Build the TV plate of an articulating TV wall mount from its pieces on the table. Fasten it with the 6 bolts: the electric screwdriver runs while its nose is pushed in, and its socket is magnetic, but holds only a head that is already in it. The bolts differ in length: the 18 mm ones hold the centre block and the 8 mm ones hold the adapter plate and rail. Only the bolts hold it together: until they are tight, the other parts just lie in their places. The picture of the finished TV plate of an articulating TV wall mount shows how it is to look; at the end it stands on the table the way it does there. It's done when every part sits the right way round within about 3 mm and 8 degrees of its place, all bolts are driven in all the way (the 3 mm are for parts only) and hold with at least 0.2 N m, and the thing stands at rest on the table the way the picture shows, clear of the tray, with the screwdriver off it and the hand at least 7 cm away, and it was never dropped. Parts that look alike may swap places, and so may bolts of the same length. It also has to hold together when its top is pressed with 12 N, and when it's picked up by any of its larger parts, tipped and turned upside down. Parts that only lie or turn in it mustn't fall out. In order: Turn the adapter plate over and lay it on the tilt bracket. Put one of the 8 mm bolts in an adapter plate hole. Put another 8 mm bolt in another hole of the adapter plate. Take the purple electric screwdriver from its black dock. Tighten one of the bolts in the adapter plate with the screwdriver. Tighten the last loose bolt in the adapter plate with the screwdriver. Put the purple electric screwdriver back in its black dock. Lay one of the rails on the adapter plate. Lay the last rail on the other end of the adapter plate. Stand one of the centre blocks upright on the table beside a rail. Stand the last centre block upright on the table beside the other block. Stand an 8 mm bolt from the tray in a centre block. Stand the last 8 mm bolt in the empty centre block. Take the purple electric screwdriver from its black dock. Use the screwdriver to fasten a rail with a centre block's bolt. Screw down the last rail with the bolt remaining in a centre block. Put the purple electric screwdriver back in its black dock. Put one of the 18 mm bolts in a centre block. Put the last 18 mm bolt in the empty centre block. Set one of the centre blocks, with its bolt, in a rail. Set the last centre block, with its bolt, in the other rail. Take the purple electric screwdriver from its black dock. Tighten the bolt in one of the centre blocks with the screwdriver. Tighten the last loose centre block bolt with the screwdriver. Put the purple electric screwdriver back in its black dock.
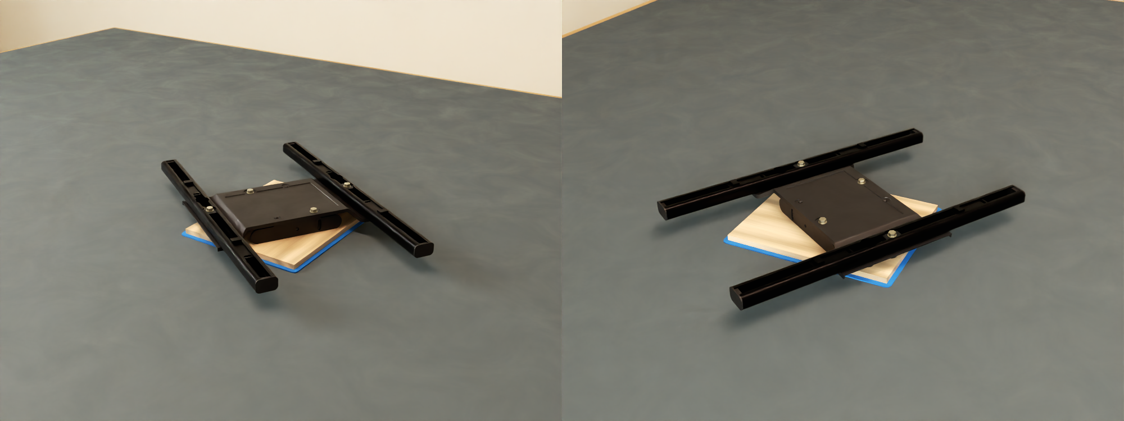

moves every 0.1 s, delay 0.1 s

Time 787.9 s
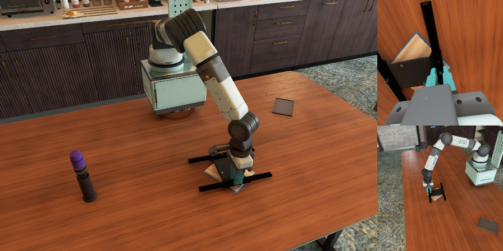C536 R540678408500600499526499403017e497561447

hold
hold
hold
hold
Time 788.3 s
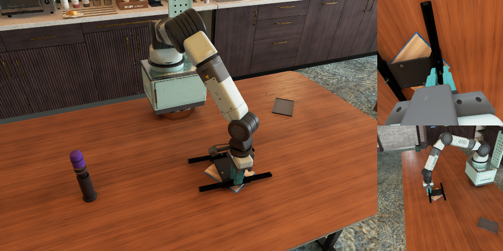C536 R540678408500600499526499403017e497561447

hold
hold
hold
hold
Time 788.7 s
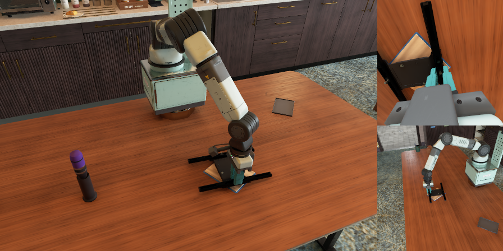C536 R540678408500600499526499403017e497561447

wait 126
R500499500
R500493500
R499486499500500500505
R492481492500502500500
R483480483500505500500
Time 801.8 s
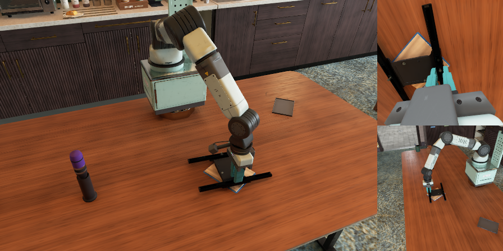C536 R539674408500600499526499403017e497559448

R474481472500507500500
R468483466501509500500
R464485462501510500500
R462486463500510500506
